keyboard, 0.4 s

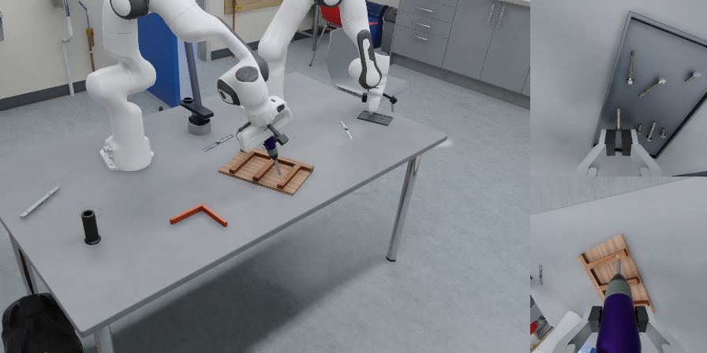R 49 775 1429, 29 93 23, -75 37 -55, 35. L 547 961 2127, 0 100 0, -18 0 -98, 6. Camera 986, 2 54 84, 100 -4 0

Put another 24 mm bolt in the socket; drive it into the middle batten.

R> x34 L> a1 w1 e16 x3
